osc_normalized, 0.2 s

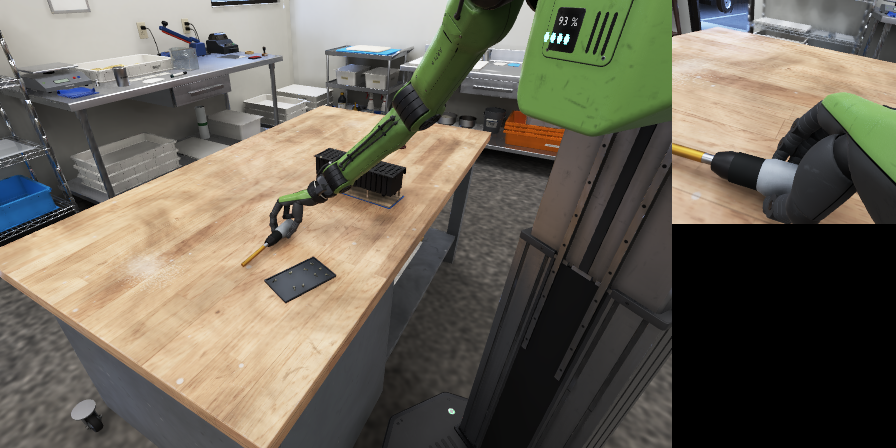R 302 -585 26, 43 17 -88, 59 -80 13, 27, tips 15 24 124, 23 68 126, 7 66 125, -10 43 56. Base. Camera 517 276 606, -34 -77 -54, -91 41 0

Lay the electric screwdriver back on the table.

[-0.005, 0.002, -0.025, -0.003, -0.011, 0.000, 0.75, 0.000, 0.000, 0.000, 0.000, 0.000, 0.000, 0.000, 0.000, 0.000, 0.000, 0.000, 0.000, 0.000, 0.000, 0.000]
